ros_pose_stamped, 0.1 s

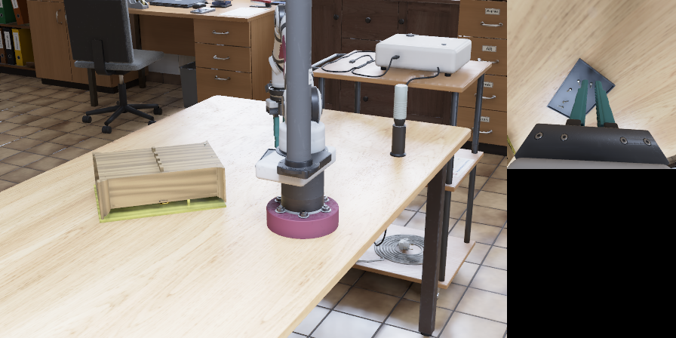R 271 -410 792, 0 0 -100, -69 -72 0, 13. Camera -715 1460 1517, 47 -81 -35, -87 -49 -2
pose: {position: {x: 0.2710, y: -0.4098, z: 0.7925}, orientation: {x: -0.927, y: 0.374, z: 0.000, w: 0.001}}
gripper: {position: 0.0131}

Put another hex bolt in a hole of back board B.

pose: {position: {x: 0.2710, y: -0.4097, z: 0.7805}, orientation: {x: -0.929, y: 0.370, z: 0.000, w: 0.001}}
